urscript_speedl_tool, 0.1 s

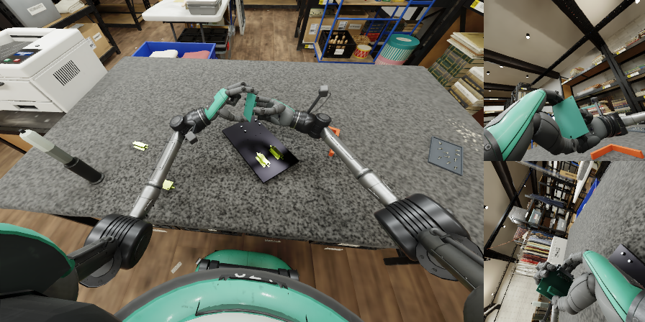R 28 340 433, -92 -29 -27, -35 25 90, 52, tips 15 13 124, 23 80 125, 6 80 125, -10 42 56, -21 41 52. L 19 341 432, 94 31 13, -23 89 -39, 67, tips 15 -6 125, 24 -92 125, 6 -85 125, -10 -43 56, -22 -41 51. Base. Camera 509, -1 83 55, 100 1 0

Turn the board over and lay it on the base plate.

speedl(in_tool([0.000, 0.000, 0.000, 0.00, 0.00, 0.00]), a=5) # right
rq_move(157) # right
set_thumb([0.000, 0.000, 0.000]) # right
set_index([0.000, 0.000, 0.000]) # right
set_middle([0.000, 0.000, 0.000]) # right
set_ring([0.000, 0.000, 0.000]) # right
set_little([0.000, 0.000, 0.000]) # right
speedl(in_tool([0.000, 0.000, 0.000, 0.00, 0.00, 0.00]), a=5) # left
rq_move(72) # left
set_thumb([0.000, 0.011, -0.001]) # left
set_index([0.001, -0.010, -0.001]) # left
set_middle([0.000, 0.000, 0.000]) # left
set_ring([0.000, 0.000, 0.000]) # left
set_little([0.000, 0.000, 0.000]) # left
set_base([0.000, 0.000, 0.00])
